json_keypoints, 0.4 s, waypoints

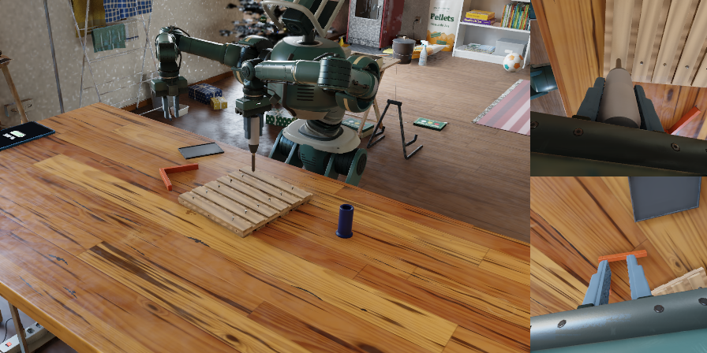R 385 -301 944, 0 1 -100, -88 47 1, 23. L 305 -15 924, 1 1 -100, 97 -25 0, 37. Base. Camera 1589 964 1592, -72 -52 -45, -59 80 2
{"right": {"points": [385.8, -302.3, 1063.9, 404.4, -311.1, 943.8, 366.4, -290.9, 944.1]}, "left": {"points": [304.7, -16.1, 1043.7, 333.0, -21.6, 923.8, 277.9, -7.5, 923.6]}, "base": [0.0, 0.0, 0.000]}

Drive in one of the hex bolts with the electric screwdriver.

{"right": {"points": [386.1, -302.2, 1063.9, 404.7, -311.0, 943.7, 366.7, -290.9, 944.1]}, "left": {"points": [304.8, -16.5, 1038.9, 315.5, -17.3, 919.0, 295.8, -12.3, 918.9]}, "base": [0.0, 0.1, 0.000]}
